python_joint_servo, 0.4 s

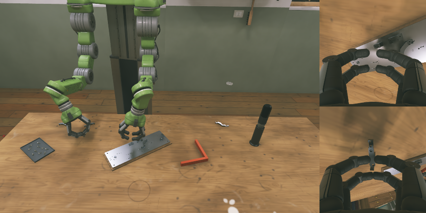R joints -11 2 33 74 66 -117 -75, 536 4 54, 12 48 -87, -67 68 29, 6, tips 18 -11 131, 18 11 131, -18 6 129, -18 -6 129. L joints 15 -14 65 58 66 -134 -30, 510 240 72, 10 -25 -96, -34 90 -27, 12, tips 18 14 130, 18 -14 131, -18 -14 131, -18 14 131. Torso joints 665. Base. Camera 1163 556 717, -81 -21 -55, -26 96 1
right.servo_j([-0.187, 0.038, 0.576, 1.292, 1.158, -2.051, -1.306])
right.gripper.move(0.006)
right.move_thumb(0.018, -0.011, 0.131)
right.move_index(0.018, 0.011, 0.131)
right.move_middle(-0.018, 0.006, 0.129)
right.move_ring(-0.018, -0.006, 0.129)
left.servo_j([0.259, -0.239, 1.133, 1.006, 1.150, -2.337, -0.518])
left.gripper.move(0.012)
left.move_thumb(0.018, 0.014, 0.130)
left.move_index(0.018, -0.014, 0.131)
left.move_middle(-0.018, -0.014, 0.131)
left.move_ring(-0.018, 0.014, 0.131)
torso.move(0.665)
base.move(0.000, 0.000, 0.000)

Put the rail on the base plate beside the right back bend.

right.servo_j([-0.079, -0.029, 0.578, 1.316, 1.340, -1.941, -1.273])
right.gripper.move(0.000)
right.move_thumb(0.018, -0.006, 0.128)
right.move_index(0.018, 0.003, 0.126)
right.move_middle(-0.018, 0.002, 0.127)
right.move_ring(-0.018, -0.003, 0.127)
left.servo_j([0.300, -0.196, 1.160, 0.856, 1.465, -2.362, -0.554])
left.gripper.move(0.014)
left.move_thumb(0.018, 0.015, 0.130)
left.move_index(0.018, -0.015, 0.131)
left.move_middle(-0.018, -0.015, 0.131)
